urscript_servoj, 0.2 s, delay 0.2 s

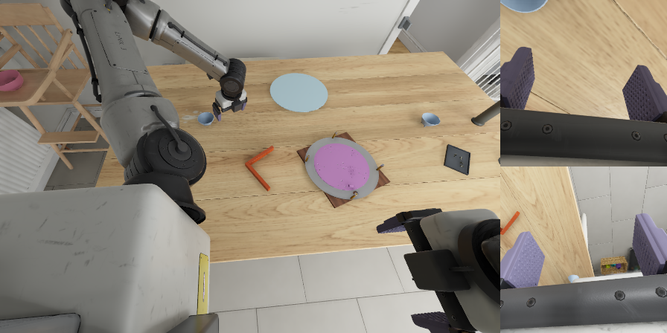R joints 96 6 -68 106 102 -110 103, 375 57 345, 0 0 -100, 0 -100 0, 94. L joints 50 123 -89 125 75 -61 130, 130 622 96, -15 22 -96, 87 50 -2, 94. Torso joints 493. Base. Camera 165 66 626, 4 49 -87, 100 -8 0
servoj([1.6686, 0.1064, -1.1845, 1.8431, 1.7821, -1.9220, 1.7934]) # right
rq_move(0) # right
servoj([0.8707, 2.1524, -1.5474, 2.1870, 1.3111, -1.0722, 2.2688]) # left
rq_move(0) # left
set_torso([0.493])
set_base([0.000, 0.000, 0.0000])

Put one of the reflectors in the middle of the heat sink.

servoj([1.6694, 0.1059, -1.1842, 1.8425, 1.7829, -1.9225, 1.7936]) # right
servoj([0.9549, 2.2049, -1.7278, 2.2050, 1.2658, -0.9942, 2.4155]) # left
